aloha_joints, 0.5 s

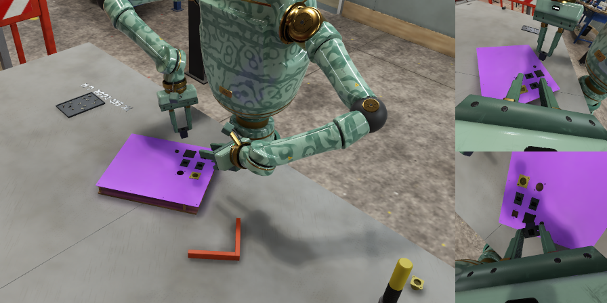R joints 104 9 -111 105 -110 67 16, 388 52 132, -1 21 -98, 88 -46 -10, 32. L joints 48 68 -60 102 155 -65 -72, 425 208 152, 0 -91 -42, -100 0 0, 32. Torso joints 301. Base. Camera 1137 946 972, -57 -53 -63, -71 71 4
[0.833, 1.181, -1.044, 1.783, 2.709, -1.134, -1.260, 0.29, 1.816, 0.152, -1.935, 1.838, -1.914, 1.174, 0.281, 0.29, 0.301, 0.000, 0.000, 0.000]

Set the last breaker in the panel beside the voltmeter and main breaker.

[0.828, 1.195, -1.033, 1.762, 2.741, -1.170, -1.271, 0.30, 1.859, -0.130, -2.009, 1.667, -1.816, 1.234, -0.390, 0.00, 0.301, 0.000, 0.000, 0.000]
